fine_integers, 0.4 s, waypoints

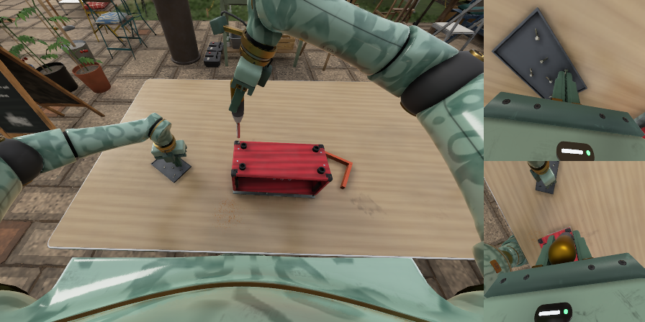R 497 16 321, 6 34 -94, 98 -19 0, 34. L 500 267 15, 0 0 -100, 13 -99 0, 2. Base. Head 0 57. Camera 140 0 590, 54 0 -84, 0 -100 0
49733,1646,32138,-22314,-18410,-3941,3380,49954,26674,1502,-31345,-2099,-32,171,0,0,0,5,9963

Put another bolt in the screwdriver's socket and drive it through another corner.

49735,1645,32228,-22358,-18454,-3936,2420,49896,26629,1692,-31354,-2310,39,0,-61,-51,-5,9,9962
